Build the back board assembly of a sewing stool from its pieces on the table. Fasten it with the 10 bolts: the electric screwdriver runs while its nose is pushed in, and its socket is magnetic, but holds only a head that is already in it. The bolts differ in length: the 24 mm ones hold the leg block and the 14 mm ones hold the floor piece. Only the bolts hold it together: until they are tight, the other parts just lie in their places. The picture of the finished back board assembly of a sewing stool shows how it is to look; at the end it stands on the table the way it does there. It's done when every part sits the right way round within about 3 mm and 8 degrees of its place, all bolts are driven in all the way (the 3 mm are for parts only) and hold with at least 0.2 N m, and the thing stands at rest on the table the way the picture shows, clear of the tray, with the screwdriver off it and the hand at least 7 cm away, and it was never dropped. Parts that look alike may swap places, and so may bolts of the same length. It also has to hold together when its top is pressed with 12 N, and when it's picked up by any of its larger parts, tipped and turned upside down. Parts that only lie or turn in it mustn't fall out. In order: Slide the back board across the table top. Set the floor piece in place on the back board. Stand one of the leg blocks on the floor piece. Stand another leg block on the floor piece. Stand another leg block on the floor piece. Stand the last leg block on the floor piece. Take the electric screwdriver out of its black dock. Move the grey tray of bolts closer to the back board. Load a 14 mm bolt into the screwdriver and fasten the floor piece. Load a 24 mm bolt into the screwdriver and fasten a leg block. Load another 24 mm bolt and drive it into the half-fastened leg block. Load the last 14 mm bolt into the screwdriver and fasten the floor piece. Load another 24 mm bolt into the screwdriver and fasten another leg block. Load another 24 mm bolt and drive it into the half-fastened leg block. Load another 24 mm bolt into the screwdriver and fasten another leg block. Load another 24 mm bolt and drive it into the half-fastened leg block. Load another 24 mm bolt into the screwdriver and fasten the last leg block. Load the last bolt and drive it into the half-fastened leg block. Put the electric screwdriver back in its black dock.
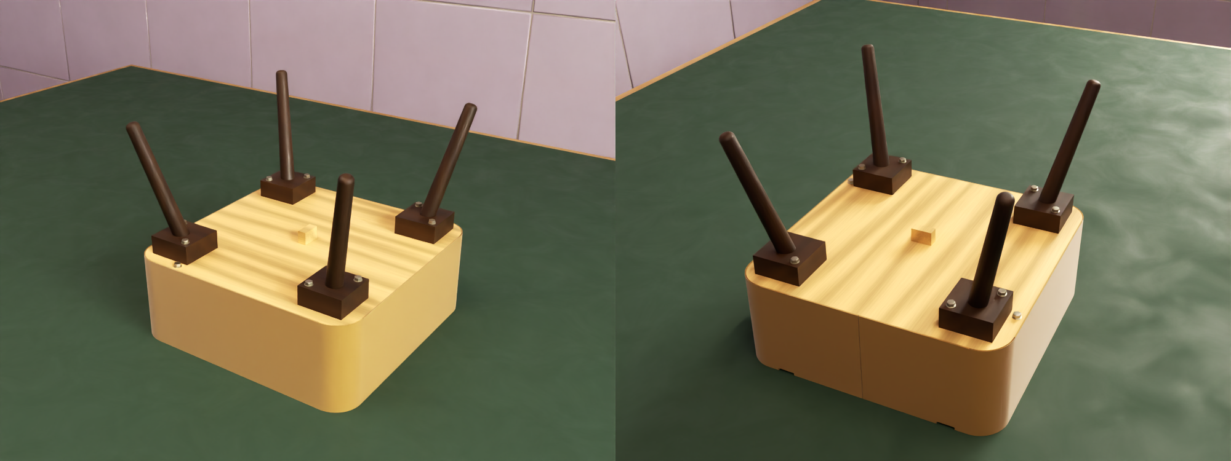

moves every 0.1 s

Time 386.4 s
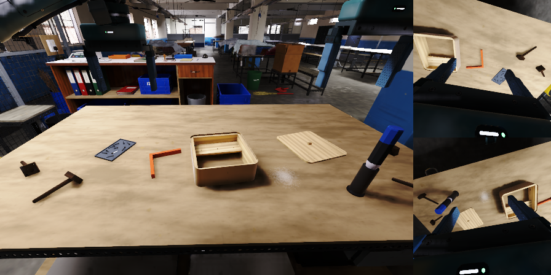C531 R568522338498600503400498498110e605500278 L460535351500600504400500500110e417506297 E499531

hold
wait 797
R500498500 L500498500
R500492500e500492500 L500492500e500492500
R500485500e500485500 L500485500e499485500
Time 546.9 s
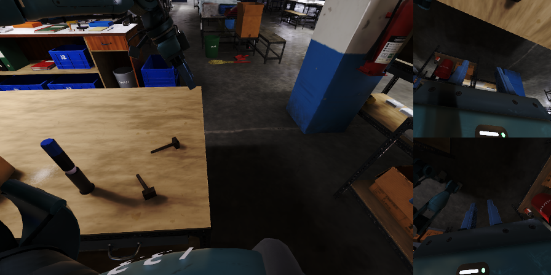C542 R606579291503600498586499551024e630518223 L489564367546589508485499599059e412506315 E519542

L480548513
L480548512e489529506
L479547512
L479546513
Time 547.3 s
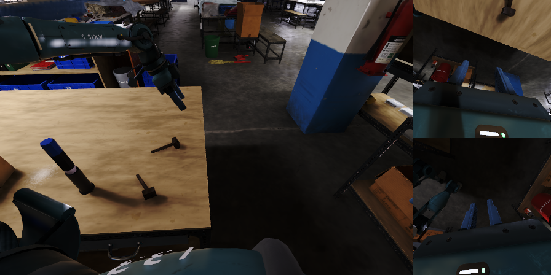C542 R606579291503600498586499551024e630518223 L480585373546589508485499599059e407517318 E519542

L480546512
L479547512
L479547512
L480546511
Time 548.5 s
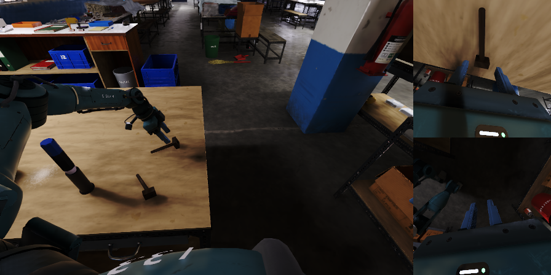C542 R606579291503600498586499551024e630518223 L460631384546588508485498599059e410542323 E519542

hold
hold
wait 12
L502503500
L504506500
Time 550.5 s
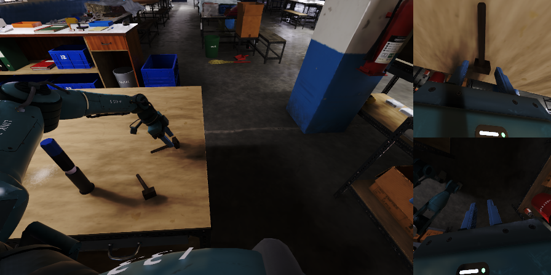C542 R606579291503600498586499551024e630518223 L463638385546589508485499599059e414546325 E519542

L508515501
L506512501
L504507501
L502504501
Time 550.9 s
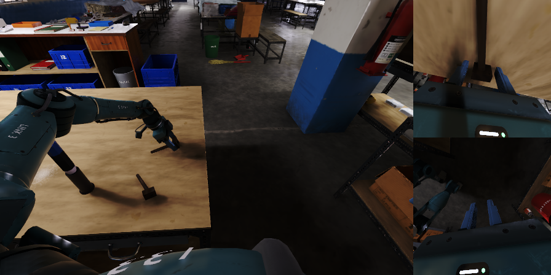C542 R606579291503600498586499551024e630518223 L466643385546589508485499599059e417550326 E519542

hold
L500500500
L500500500500500500460
L500500500500500500460
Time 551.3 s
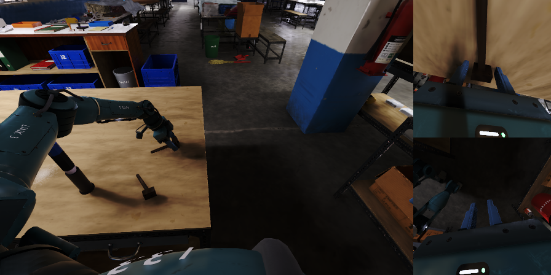C542 R606579291503600498586499551024e630518223 L466644385546589508485498599053e418550326 E519542

L500500500500500500460
L500500500500500500460
L500500500500500500490
L500500500500500500490
L500500500500500500490
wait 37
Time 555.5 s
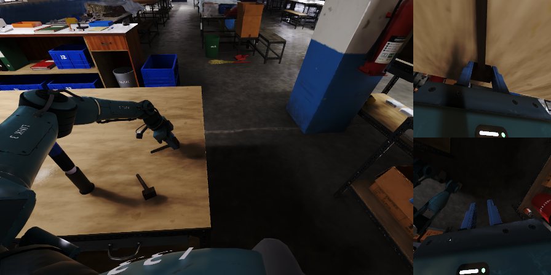C542 R606579291503600498586499551024e630518223 L466644385546589508485499599039e418550326 E519542

L500497500
L500493500
L499486500
L499479500501501501500
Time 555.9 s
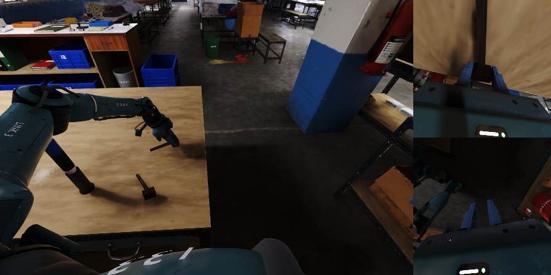C542 R606579291503600498586499551024e630518223 L466639385546589509485498599039e417548326 E519542

L492473500502501505500
L483470499503501510500
L472469498504502517500e487471494
L462470498505503524500e485476491
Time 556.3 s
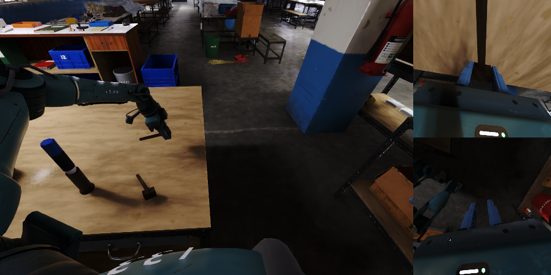C542 R606580291503600498586499551024e630518223 L455627385528595513489490599039e411537323 E519542

L456470497506504528500e485482490
L454469497507504530500e487486491
L453468497506503531500e490490492
L454466497505503532500
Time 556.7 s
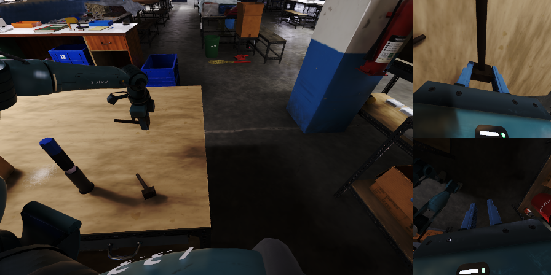C542 R606578291503600498586499551024e630518223 L432612385485596522501478597039e405529319 E519542

L454466495503503532500e495492496
L454464496502503532500
L453465496501502532500e496498498
L454463496501501532500
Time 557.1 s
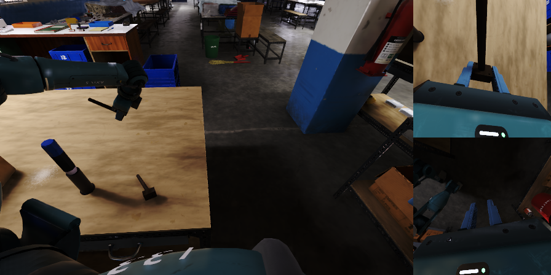C542 R606580291503600498586499551024e630519223 L409596383444579527516478596039e402528317 E519542

L455463496500501533500
L457462496499500533500
L458461496498499532500
L458462495498499532500
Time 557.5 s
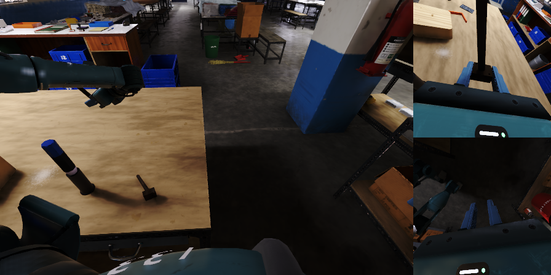C542 R606580291503600498586499551024e630518223 L388575382414545526524489596039e402526316 E519542

L462465495498498529500
L468468495498498526500
L477477496498498519500
L486486498499498512500
